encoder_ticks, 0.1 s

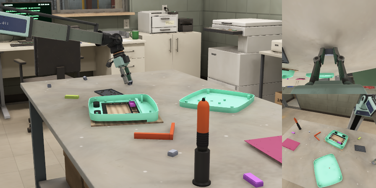R joints -19 78 189 188 -24 -73 80, 872 186 25, 21 -32 -92, 83 56 -1, 26. Torso joints 675. Base. Camera 70 -1856 473, 38 89 -23, 92 -40 -1
1834,2938,189,188,1778,1212,2958,26,675,0,0,2048

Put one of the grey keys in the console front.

1799,2915,186,185,1629,1233,3046,0,675,0,0,2048
